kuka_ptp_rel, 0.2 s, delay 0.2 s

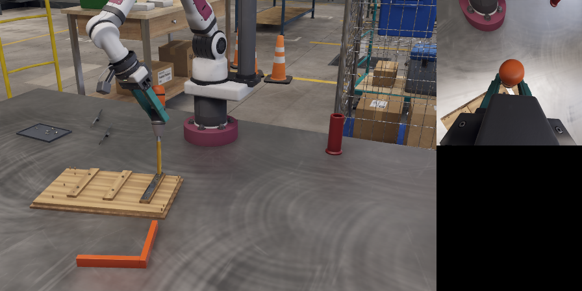R joints 11 26 106 -12 87 153, 292 0 926, -36 30 -88, 31 93 18, 34. Camera 1176 582 1318, -82 -39 -41, -42 91 -1

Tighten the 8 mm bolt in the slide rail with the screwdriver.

PTP_REL {A1 -0.96, A2 1.76, A3 -2.73, A4 -2.03, A5 2.97, A6 0.81}
GRIP(24.5)
